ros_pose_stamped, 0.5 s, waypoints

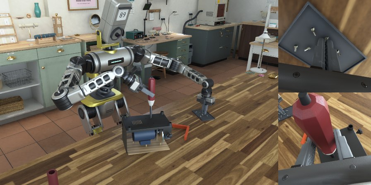R 454 -36 1051, 51 64 -57, 78 -62 0, 33. L 460 470 775, 0 0 -100, 100 6 0, 2. Base. Camera 1279 -859 1531, -69 62 -38, 67 75 0
right_pose: {position: {x: 0.4540, y: -0.0356, z: 1.0513}, orientation: {x: -0.797, y: -0.387, z: -0.417, w: 0.200}}
right_gripper: {position: 0.0334}
left_pose: {position: {x: 0.4602, y: 0.4697, z: 0.7750}, orientation: {x: 0.686, y: 0.728, z: 0.000, w: 0.000}}
left_gripper: {position: 0.0022}
base: {forward: 0.0000, left: 0.0000, turn_left: 0.000}

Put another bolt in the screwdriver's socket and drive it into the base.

right_pose: {position: {x: 0.4540, y: -0.0356, z: 1.0453}, orientation: {x: -0.796, y: -0.389, z: -0.417, w: 0.201}}
right_gripper: {position: 0.0236}
left_pose: {position: {x: 0.4619, y: 0.4415, z: 0.8050}, orientation: {x: 0.729, y: 0.682, z: 0.058, w: -0.016}}
left_gripper: {position: 0.0040}
base: {forward: -0.0004, left: 0.0001, turn_left: 0.000}
